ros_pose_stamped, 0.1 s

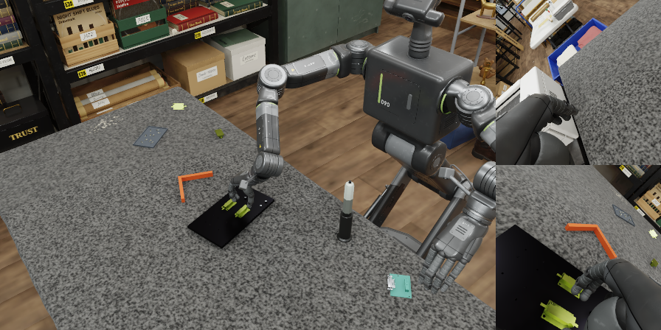R 565 -203 72, 2 -1 -100, 23 -97 1, 43, tips 15 18 124, 24 76 126, 6 76 125, -10 40 66, -21 39 60. L 509 480 314, -1 0 -100, -100 0 1, 96, tips 15 12 123, 21 -106 124, 4 -106 125, -13 -107 122, -28 -104 102. Base. Camera 1225 799 1155, -45 -65 -61, -80 60 -5
right_pose: {position: {x: 0.5645, y: -0.2026, z: 0.0721}, orientation: {x: 0.993, y: 0.114, z: 0.011, w: 0.004}}
right_gripper: {position: 0.0432}
right_thumb: {thumb_x: 0.0151, thumb_y: 0.0177, thumb_z: 0.1243}
right_index: {index_x: 0.0237, index_y: 0.0758, index_z: 0.1256}
right_middle: {middle_x: 0.0063, middle_y: 0.0761, middle_z: 0.1254}
right_ring: {ring_x: -0.0098, ring_y: 0.0405, ring_z: 0.0660}
right_little: {little_x: -0.0210, little_y: 0.0394, little_z: 0.0596}
left_pose: {position: {x: 0.5093, y: 0.4796, z: 0.3142}, orientation: {x: 0.707, y: -0.708, z: -0.002, w: 0.003}}
left_gripper: {position: 0.0960}
left_thumb: {thumb_x: 0.0150, thumb_y: 0.0120, thumb_z: 0.1231}
left_index: {index_x: 0.0211, index_y: -0.1057, index_z: 0.1242}
left_middle: {middle_x: 0.0040, middle_y: -0.1062, middle_z: 0.1253}
left_ring: {ring_x: -0.0125, ring_y: -0.1069, ring_z: 0.1215}
left_little: {little_x: -0.0282, little_y: -0.1044, little_z: 0.1022}
base: {forward: 0.0000, left: 0.0000, turn_left: 0.000}

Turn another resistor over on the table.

right_pose: {position: {x: 0.5644, y: -0.2028, z: 0.0779}, orientation: {x: 0.993, y: 0.114, z: 0.010, w: 0.004}}
right_gripper: {position: 0.0431}
right_thumb: {thumb_x: 0.0153, thumb_y: 0.0175, thumb_z: 0.1243}
right_index: {index_x: 0.0236, index_y: 0.0759, index_z: 0.1256}
right_middle: {middle_x: 0.0065, middle_y: 0.0756, middle_z: 0.1253}
right_ring: {ring_x: -0.0098, ring_y: 0.0407, ring_z: 0.0655}
right_little: {little_x: -0.0206, little_y: 0.0393, little_z: 0.0590}
left_pose: {position: {x: 0.5093, y: 0.4795, z: 0.3150}, orientation: {x: 0.707, y: -0.708, z: -0.002, w: 0.003}}
base: {forward: 0.0000, left: 0.0001, turn_left: 0.000}
